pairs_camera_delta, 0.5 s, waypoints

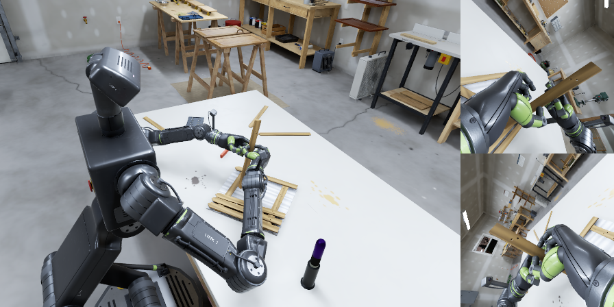R 78 -30 1175, -46 -58 67, 85 -8 52, 11, tips 17 29 106, 18 65 107, 6 45 63, -10 43 56, -22 42 51. L 66 -9 1197, 48 53 -70, -85 8 -52, 24, tips 16 -20 107, 16 -75 107, 6 -43 74, -10 -40 66, -21 -39 59. Base. Camera 942, 4 -81 -59

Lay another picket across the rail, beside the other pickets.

R: position x=+0 y=+0 z=+0 grip=-11 thumb thumb_x=+0 thumb_y=+7 thumb_z=-4 index index_x=+1 index_y=-8 index_z=-4 middle middle_x=+0 middle_y=+0 middle_z=+0 ring ring_x=+0 ring_y=+0 ring_z=+0 little little_x=+0 little_y=+0 little_z=+0 | L: position x=+13 y=+14 z=-20 rotation rx=-3.0 ry=+1.7 rz=-1.1 grip=-1 thumb thumb_x=+0 thumb_y=+0 thumb_z=+0 index index_x=+0 index_y=+0 index_z=+0 middle middle_x=+0 middle_y=+0 middle_z=+0 ring ring_x=+0 ring_y=+0 ring_z=+0 little little_x=+0 little_y=+0 little_z=+0 | base forward=+0 left=+0 turn_left=+0.0
